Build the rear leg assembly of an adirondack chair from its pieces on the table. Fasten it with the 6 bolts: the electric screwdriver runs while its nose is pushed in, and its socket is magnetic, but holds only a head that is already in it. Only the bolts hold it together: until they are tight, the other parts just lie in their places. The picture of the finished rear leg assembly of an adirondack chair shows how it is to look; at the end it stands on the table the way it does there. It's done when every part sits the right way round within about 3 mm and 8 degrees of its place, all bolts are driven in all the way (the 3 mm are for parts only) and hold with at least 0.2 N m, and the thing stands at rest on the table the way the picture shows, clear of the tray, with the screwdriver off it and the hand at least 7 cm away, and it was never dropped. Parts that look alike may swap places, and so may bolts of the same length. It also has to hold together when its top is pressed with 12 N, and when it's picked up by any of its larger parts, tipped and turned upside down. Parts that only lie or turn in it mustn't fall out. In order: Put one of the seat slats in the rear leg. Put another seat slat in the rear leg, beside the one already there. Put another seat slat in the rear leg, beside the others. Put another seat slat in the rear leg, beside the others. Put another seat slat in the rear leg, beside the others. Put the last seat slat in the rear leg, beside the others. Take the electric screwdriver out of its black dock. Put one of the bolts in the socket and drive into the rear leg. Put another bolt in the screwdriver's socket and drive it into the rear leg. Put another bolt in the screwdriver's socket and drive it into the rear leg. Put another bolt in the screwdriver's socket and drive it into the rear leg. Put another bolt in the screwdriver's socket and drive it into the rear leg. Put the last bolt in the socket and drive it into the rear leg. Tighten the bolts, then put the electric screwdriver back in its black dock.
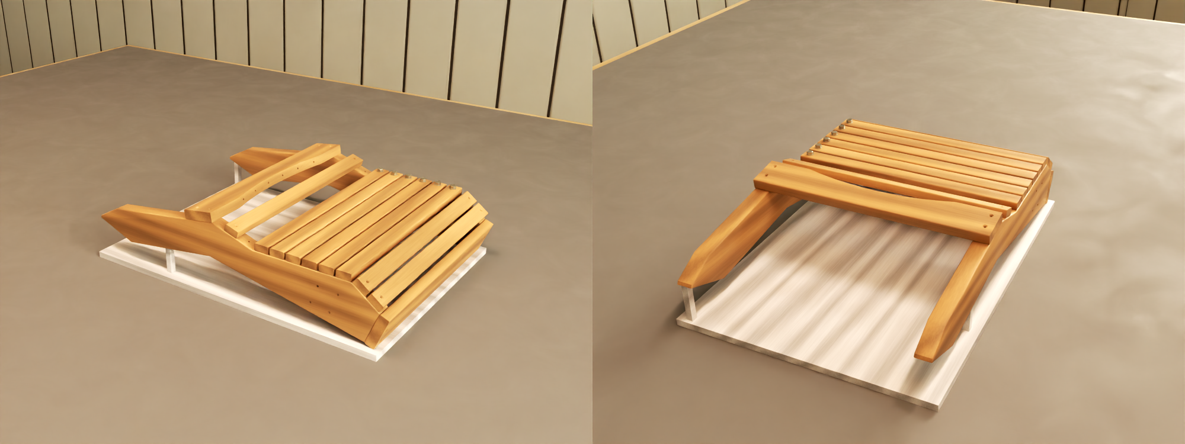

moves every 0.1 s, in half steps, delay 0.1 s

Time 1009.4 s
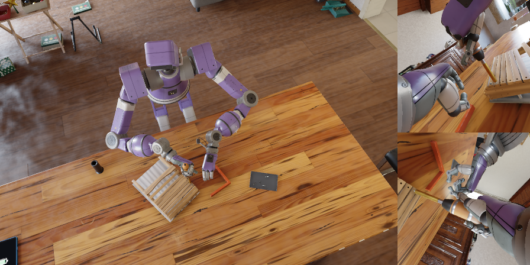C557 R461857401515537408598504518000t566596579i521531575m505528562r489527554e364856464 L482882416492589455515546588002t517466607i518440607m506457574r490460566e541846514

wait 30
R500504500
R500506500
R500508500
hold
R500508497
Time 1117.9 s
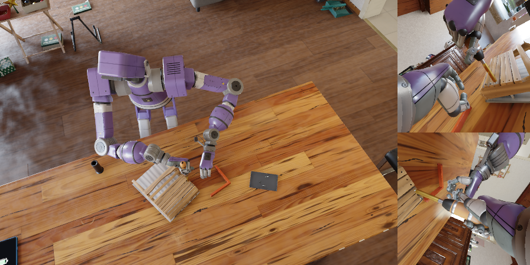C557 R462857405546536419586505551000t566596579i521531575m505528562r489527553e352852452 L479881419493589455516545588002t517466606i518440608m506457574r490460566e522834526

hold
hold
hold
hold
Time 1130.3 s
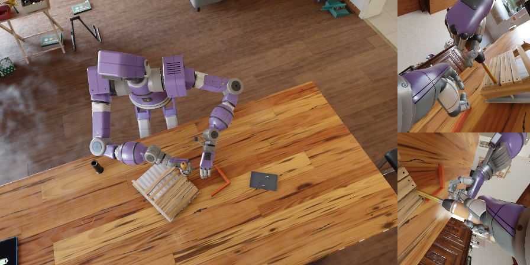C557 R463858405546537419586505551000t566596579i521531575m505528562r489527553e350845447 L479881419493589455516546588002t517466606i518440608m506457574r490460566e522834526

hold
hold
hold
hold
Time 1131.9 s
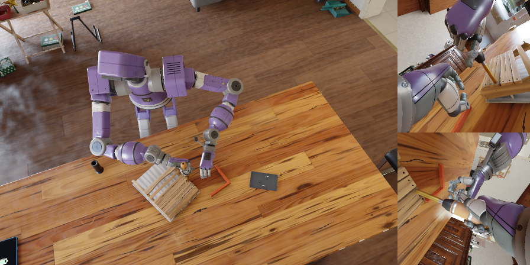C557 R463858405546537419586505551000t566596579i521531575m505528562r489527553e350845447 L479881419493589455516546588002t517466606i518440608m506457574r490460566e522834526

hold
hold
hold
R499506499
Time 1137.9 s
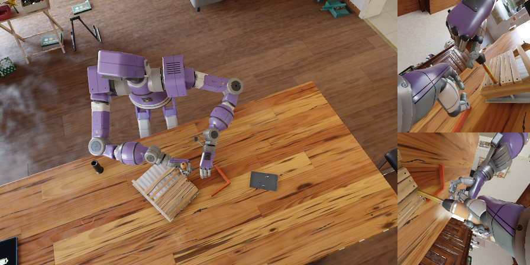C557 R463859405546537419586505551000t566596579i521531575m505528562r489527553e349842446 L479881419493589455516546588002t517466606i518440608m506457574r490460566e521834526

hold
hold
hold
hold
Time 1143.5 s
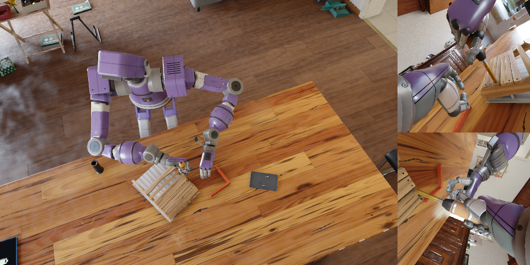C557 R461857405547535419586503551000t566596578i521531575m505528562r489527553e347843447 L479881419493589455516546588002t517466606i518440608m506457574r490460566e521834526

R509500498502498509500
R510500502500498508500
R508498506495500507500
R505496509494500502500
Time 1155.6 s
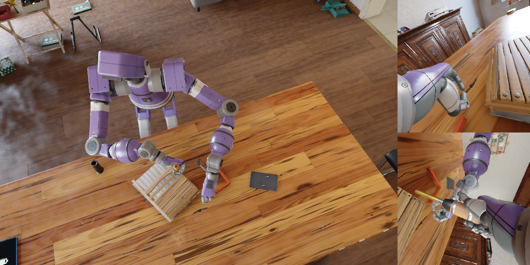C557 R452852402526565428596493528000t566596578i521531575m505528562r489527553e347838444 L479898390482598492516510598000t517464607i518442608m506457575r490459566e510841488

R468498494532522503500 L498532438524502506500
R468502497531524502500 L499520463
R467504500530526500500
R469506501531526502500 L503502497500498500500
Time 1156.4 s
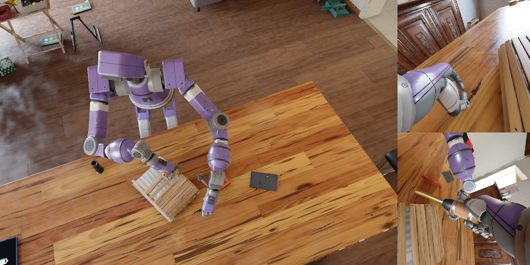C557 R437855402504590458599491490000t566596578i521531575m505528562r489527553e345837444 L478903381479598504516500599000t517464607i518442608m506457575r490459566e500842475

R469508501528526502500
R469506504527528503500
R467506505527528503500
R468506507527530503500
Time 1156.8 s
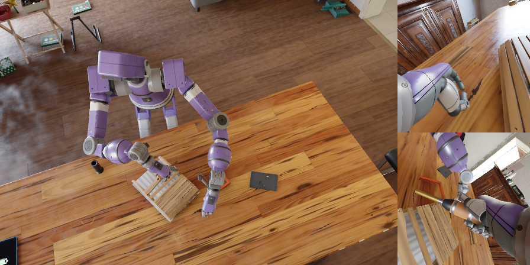C557 R431857403497596473596496472000t566596578i521531575m505528562r489527553e344837444 L478903381479598503516500599000t517464607i518442608m506457575r490459566e500842475

R467506505527530503500
R470506505525528501500
R469506504525528501500
R468508507525528504500
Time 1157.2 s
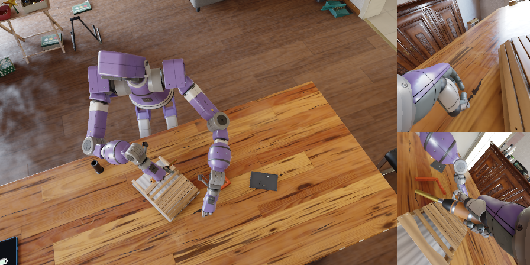C557 R424859405492600495587505451000t566596578i521531575m505528562r489527553e343838444 L478903381479598503516500599000t517464607i518442608m506457575r490459566e500842475

R468508507525530504500e489496499
R470508508522532504500
R470506508522532504500
R471506510522530504500
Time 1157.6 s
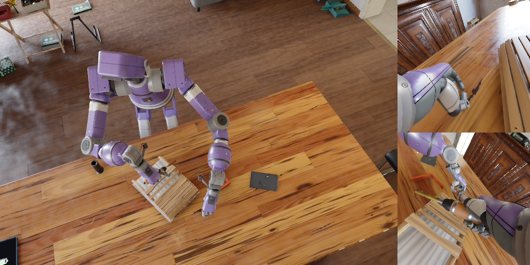C557 R417861407490599514574517435000t566596578i521531575m505528562r489527553e341837444 L478903381479598503516500599000t517464607i518442608m506457575r490459566e500842476

R470508508522530504500
R468510509522532504500
R468510509524532506500
R468516509522532507500
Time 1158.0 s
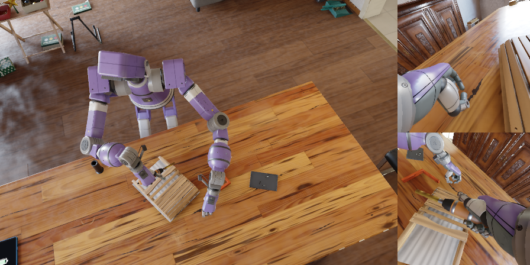C557 R411863410492595532557530424000t566596578i521531575m505528562r489527553e339839445 L478903381479598503516500599000t517464607i518442608m506457575r490459566e500842476

R470520508519532507500
R470524511518532508500
R470524511518532508500
R471526510518532508500e484504506
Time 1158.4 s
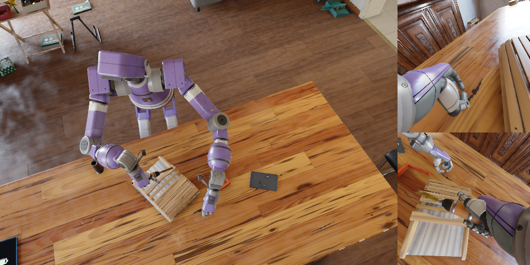C557 R406867412495590544539542418000t566596578i521531575m505528562r489527553e338840446 L478903381479598503516500599000t517464607i518442608m506457575r490459566e500842476

R471526510518532508500e477494504
R475522508517528507500
R478516506512522505500e481492503
R487510503508512503500
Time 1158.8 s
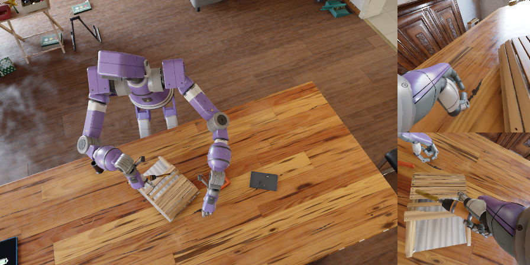C557 R400872415502583556518555418000t566596578i521531575m505528562r489527553e334840448 L478903381479598503516500599000t517464607i518442608m506457575r490459566e500842475

R493502501501506501500
hold
hold
hold
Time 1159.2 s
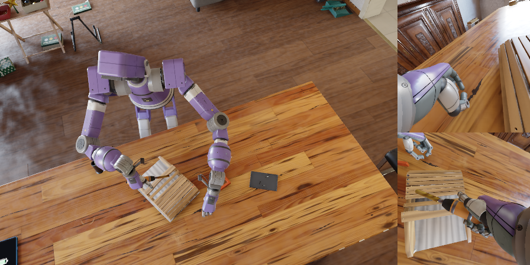C557 R399873415503582557515556418000t566596578i521531575m505528562r489527553e333840448 L478903381479598503516500599000t517464607i518442608m506457575r490459566e500842475

hold
B500502501
B499506504
B498511507
B498516511
B497521514
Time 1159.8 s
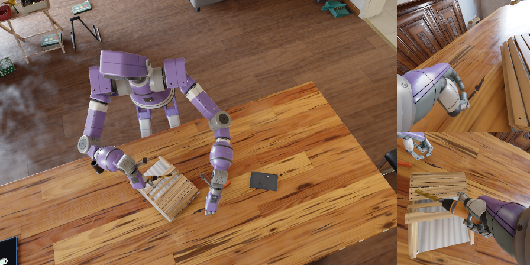C557 R405873416502582557516556419000t566596578i521531575m505528562r489527553e339840447 L485903384479598503515500599000t517464607i518442608m506457575r490459566e505841478

B496526517
B496529519
B495532521
B494535524
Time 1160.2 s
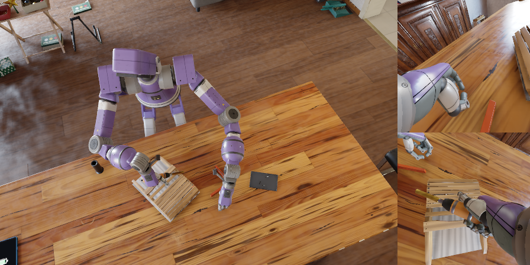C557 R423873419499582557521556420000t566596578i521531575m505528562r489527553e355840447 L504903391479598502509500600000t517464607i518442608m506457575r490459566e519841487

B494537525
R501498501 B494539525
B494539525
B494539526
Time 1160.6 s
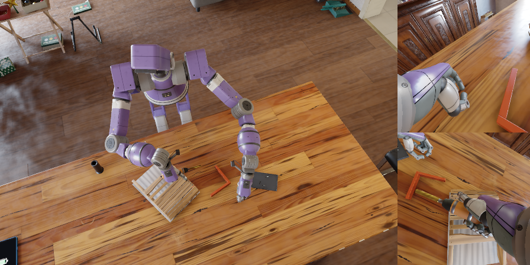C557 R447873425495582557527556421000t566596578i521531575m505528562r489527553e377840448 L530903403479598500502500600000t517464607i518442608m506457575r490459566e538842499

B494537525
B495536524
R500498500499500499500 B495533522
B495530520
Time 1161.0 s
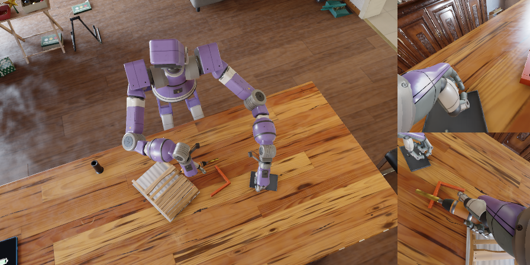C557 R469873432491582556532556423000t566596578i521531575m505528562r489527553e397840450 L553903416479598499495500600000t517464607i518442608m506457575r490459566e554842512

B496526518
B497522514
B498517511
B498512508
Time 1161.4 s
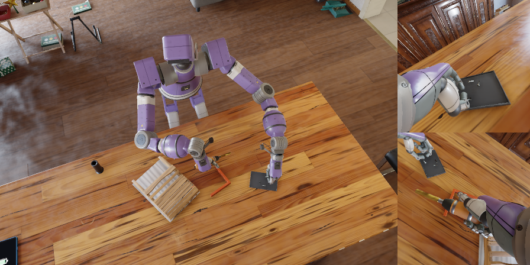C557 R482873437489582555535556425000t566596578i521531575m505528562r489527553e408840452 L567903424479598498491500600000t517464607i518442608m506457575r490459566e563842520

B499507505
hold
hold
hold
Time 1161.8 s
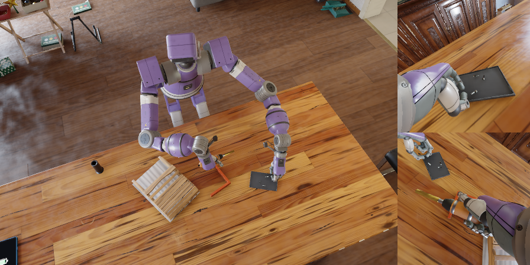C557 R485873438488582555536555425000t566596578i521531575m505528562r489527553e413840453 L570903427479598498490500599000t517464607i518442608m506457575r490459566e566842523

hold
hold
hold
hold
hold
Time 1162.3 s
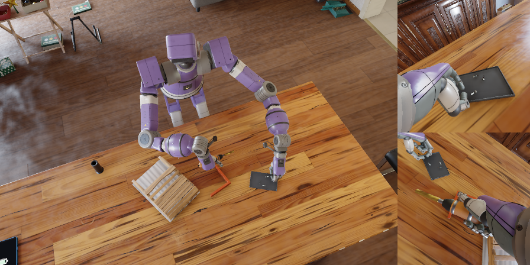C557 R485873438488582555536555425000t566596578i521531575m505528562r489527553e413840453 L570903427479598498490500599000t517464607i518442608m506457575r490459566e566841523

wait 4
R500516500
R500546500 L500500503
R500568500
R501574501
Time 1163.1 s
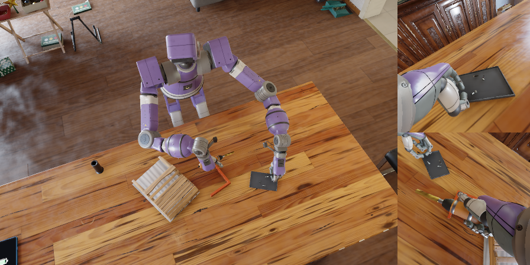C557 R485877438488582555536555425000t566596578i521531575m505528562r489527553e412841454 L570903427479598498490500599000t517464607i518442608m506457575r490459566e566842523

R501556501 L500500500
hold
hold
R500498500
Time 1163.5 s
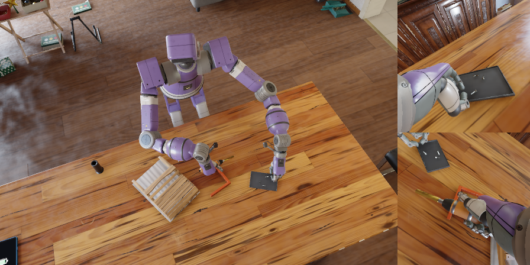C557 R485888438488582556536556425000t566596578i521531575m505528562r489527553e412846456 L570903427479598498490500599000t517464607i518442608m506457575r490459566e567842524

R500498500499500499500
hold
hold
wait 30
L493502498
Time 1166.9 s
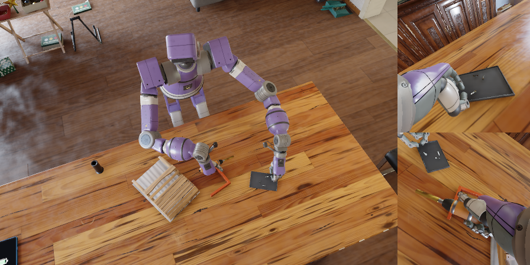C557 R485888439488583555536555425000t566596578i521531575m505528562r489527553e412846456 L570903427479598498490500599000t517464607i518442608m506457575r490459566e566842524

L476508497
L466514495
L476520497
L490520498499498499500
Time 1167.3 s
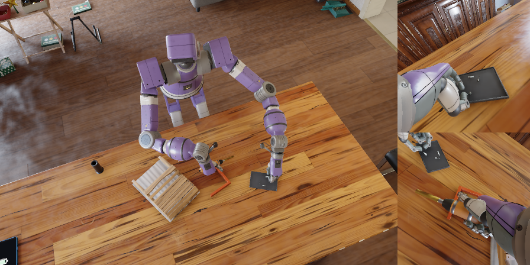C557 R485888439488583555536555425000t566596578i521531575m505528562r489527553e412846456 L566905426479598498490500599000t517464607i518442608m506457575r490459566e566843523

L497512500
L499502501500500500500
hold
hold
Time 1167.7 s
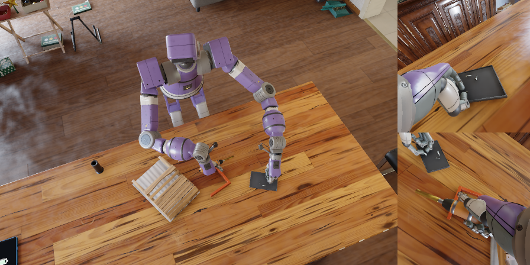C557 R485888439488583555536555425000t566596578i521531575m505528562r489527553e412846456 L565907426480598498489500599000t517464607i518442608m506457575r490459566e565844523

L501500499
L501502499
L501506499
hold
L500506500
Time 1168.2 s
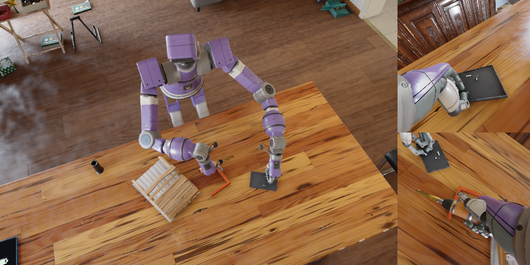C557 R485888439488583555536555425000t566596578i521531575m505528562r489527553e412846456 L565908426480598498489500599000t517464607i518442608m506457575r490459566e565844523

hold
L500504500
hold
Lt500501500
hold
Lt500500501i500501500
Lt500496500i501505500
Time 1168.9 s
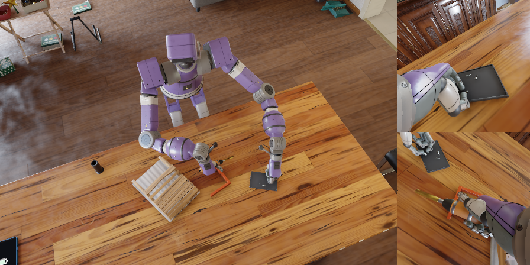C557 R485888439488583555536555425000t566596578i521531575m505528562r489527553e412846457 L565908426480598498489500599000t518464606i518442608m506457575r490459566e564844523

hold
Li500505500
Lt500497501i500504500
hold
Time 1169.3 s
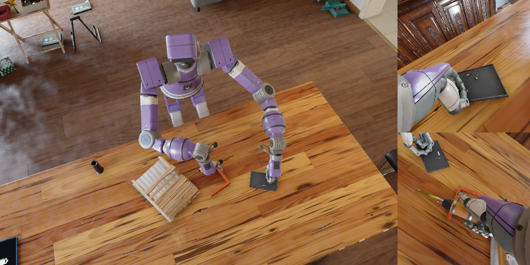C557 R485888439488583555536555425000t566596578i521531575m505528562r489527553e412846457 L565908426480598498489500599000t518461606i519447608m506457575r490459566e564844523

Lt499500501i500501500
Lt500500498i501503498m500500499
Lt500498497i501504497m500500497r500500497
hold
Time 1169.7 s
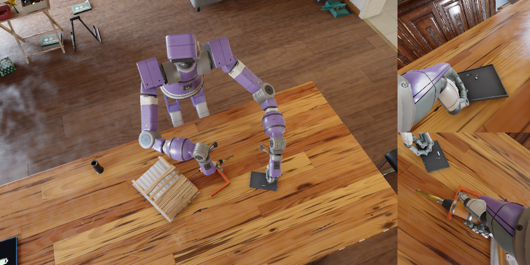C557 R485888438488583555536555425000t566596578i521531575m505528562r489527553e412846456 L565908426480598498489500599000t518461606i519448608m506457573r490459565e564844523

Lt500496498i500505497m500500497r500500497
L499494501m500500497r500500497
L499486501m500500497
L500474500t501495498i501504498m500500497r500500497
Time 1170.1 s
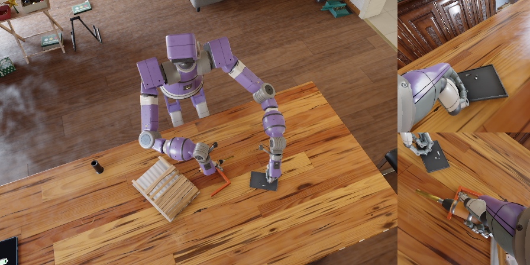C557 R485888438488583555536555425000t566596578i521531575m505528562r489527553e412846456 L565907426479598498489500599000t518461606i519448608m507457570r490459561e565844523

L501466499m500500497r500500497
L500474500m500500497
L500490500m500500497r500499497
Lm500500497
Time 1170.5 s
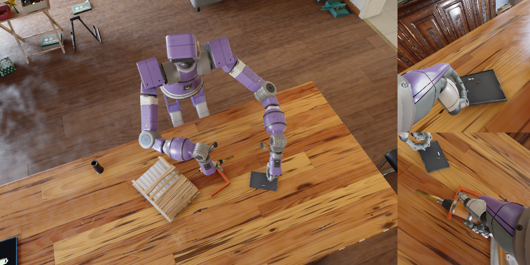C557 R485888439488583555536555425000t566596578i521531575m505528562r489527553e412846456 L565903426480598497489500599000t518461606i519448608m507457566r490459558e566842524

hold
Lm500499498r500499499
hold
Lr500499499
Lm500499499
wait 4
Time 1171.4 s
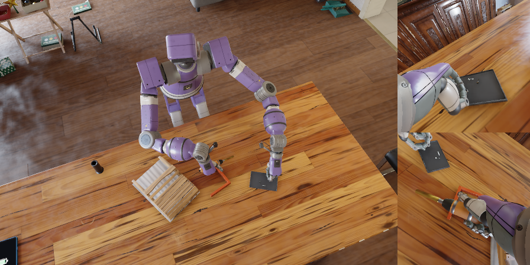C557 R485888439488583555536555425000t566596578i521531575m505528562r489527553e412846456 L565903426480598498489500599000t518460606i519448608m507455562r490457556e566842524

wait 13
L497498503t501494496i501505497m500500501
L485494513494494500500t502490494i502509495r500500501
L472490525487488501500t502489493i502510494
L454486538477484502500
L442480546473480503500
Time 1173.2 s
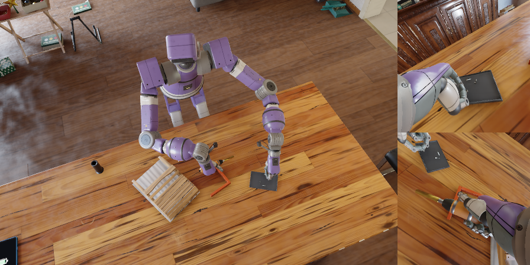C557 R485888438488583555536555425000t566596578i521531575m505528562r489527553e412846456 L563902428480598493485504599000t518460606i519448608m507455563r490457556e568843529

L435480550470480503500m500500499r500500499
L435478550469478504500
L435480550469478504500
L433480549469478504500
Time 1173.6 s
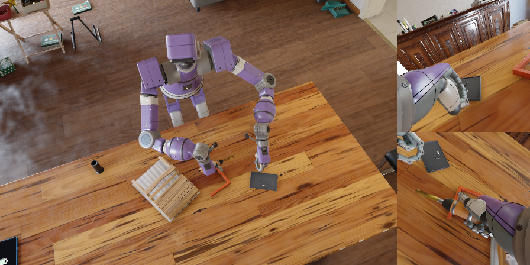C557 R485888438488583555536555425000t566596578i521531575m505528562r489527553e412846456 L550897437481594471472523593000t518461606i519448608m507455563r490457556e568849547

L435480547470478503500
L435480547470476503500
L441480545470476503500
L441484542473478503500
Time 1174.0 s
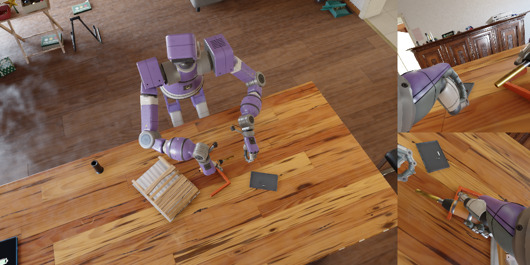C557 R485888439488583555536555425000t566596578i521531575m505528562r489527553e412846456 L537892446486585449458541581000t518461606i519448608m507455562r490457556e555863563

L454488530479484500500
L467492514487490501500
L477494499
R501500499 L481494493
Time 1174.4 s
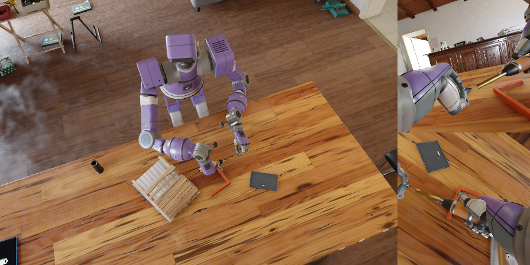C557 R485888439488583555536555425000t566596578i521531575m505528562r489527553e412846456 L527889452491575435448552568000t518461606i519448608m507455562r490457556e534873573

L489498494i502509495
L496500498
R500498500
hold
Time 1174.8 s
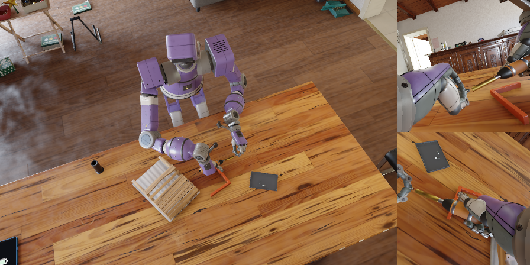C557 R485888438488583555536555425000t566596578i521531575m505528562r489527553e412846456 L525888451491575435448552567000t518461606i519449608m507455562r490457556e533874572

L500500500t502488493
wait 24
Lt502488492
hold
hold
hold
hold
hold
hold
L497500500
L492502497
L489502497
L489500497e495502494
